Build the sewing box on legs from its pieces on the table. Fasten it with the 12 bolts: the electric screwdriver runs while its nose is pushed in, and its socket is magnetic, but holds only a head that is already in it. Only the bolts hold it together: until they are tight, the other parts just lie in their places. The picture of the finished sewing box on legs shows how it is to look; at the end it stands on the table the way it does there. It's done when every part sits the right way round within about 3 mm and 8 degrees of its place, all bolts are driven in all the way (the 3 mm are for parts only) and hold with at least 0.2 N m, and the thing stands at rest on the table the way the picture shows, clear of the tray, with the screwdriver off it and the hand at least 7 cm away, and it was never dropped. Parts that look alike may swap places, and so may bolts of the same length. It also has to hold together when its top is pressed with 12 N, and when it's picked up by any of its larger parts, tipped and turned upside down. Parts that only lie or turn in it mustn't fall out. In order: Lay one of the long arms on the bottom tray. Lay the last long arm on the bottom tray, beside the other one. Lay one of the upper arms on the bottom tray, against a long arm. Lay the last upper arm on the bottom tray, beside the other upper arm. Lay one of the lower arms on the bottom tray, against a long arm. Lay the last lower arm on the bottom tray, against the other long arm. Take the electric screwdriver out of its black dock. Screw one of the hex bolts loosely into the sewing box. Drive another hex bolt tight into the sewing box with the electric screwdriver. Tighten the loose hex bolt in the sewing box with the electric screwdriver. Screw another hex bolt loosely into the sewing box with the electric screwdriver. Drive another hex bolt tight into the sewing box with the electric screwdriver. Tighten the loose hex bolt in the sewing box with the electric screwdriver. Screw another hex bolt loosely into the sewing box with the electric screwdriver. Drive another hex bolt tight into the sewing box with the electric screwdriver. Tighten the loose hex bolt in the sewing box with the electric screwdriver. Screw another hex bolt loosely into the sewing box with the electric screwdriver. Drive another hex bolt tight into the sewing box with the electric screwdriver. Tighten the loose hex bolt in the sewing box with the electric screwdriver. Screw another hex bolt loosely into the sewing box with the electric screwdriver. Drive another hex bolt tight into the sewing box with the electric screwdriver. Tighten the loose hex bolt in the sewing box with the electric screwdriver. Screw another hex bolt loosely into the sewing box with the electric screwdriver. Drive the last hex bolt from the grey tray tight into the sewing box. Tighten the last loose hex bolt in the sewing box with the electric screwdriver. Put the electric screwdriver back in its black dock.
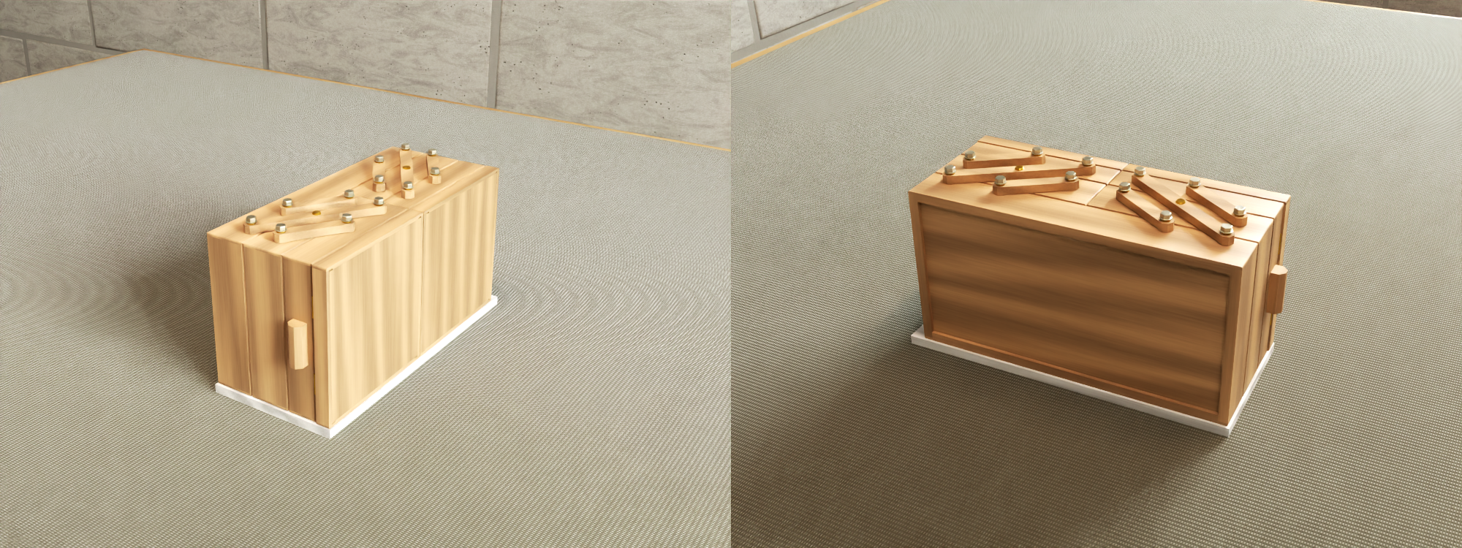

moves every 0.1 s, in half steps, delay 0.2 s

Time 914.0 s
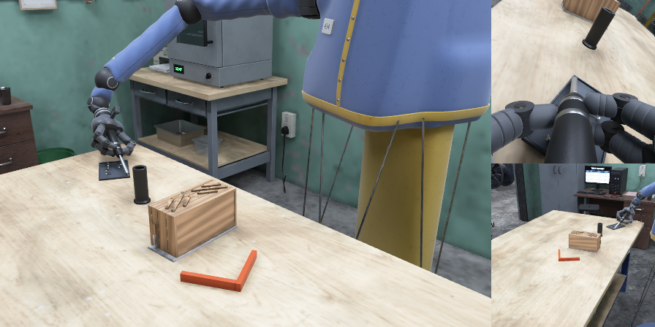C522 R392636621543542420433456440016t500476659i515518659m485512660e447524728

R502496496484486528500
R502496498486486530500t500512495
R502496498486484530500
R504494496484484528500
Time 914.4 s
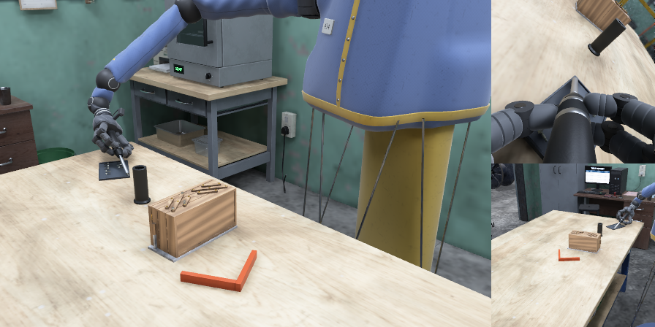C522 R392636621543542420448439440016t500476659i515518659m485512659e447523727

R504496496484486528500
R502496498486486528500m500492494
R502496500490490520500
R502496498496496510500
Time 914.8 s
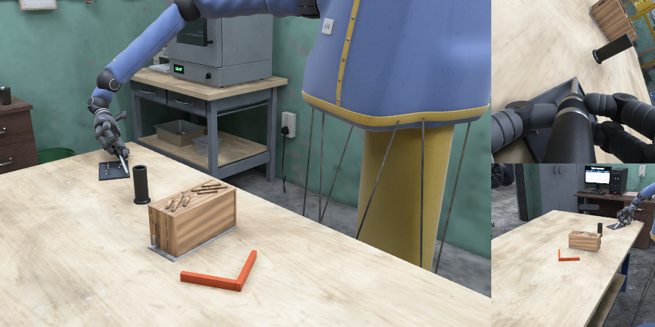C522 R392635621544541420472422445016t500476659i515518659m485512659e446522726

hold
R502496498500500500500
hold
hold
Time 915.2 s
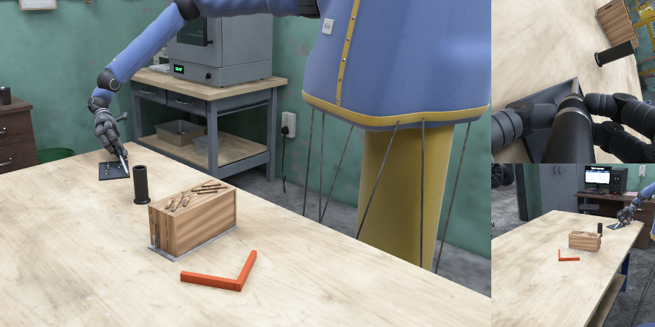C522 R392635621544541420474420445016t500476659i515518659m485512659e446522726

Re524606510
hold
Rt500513493i500488496m500492495
hold
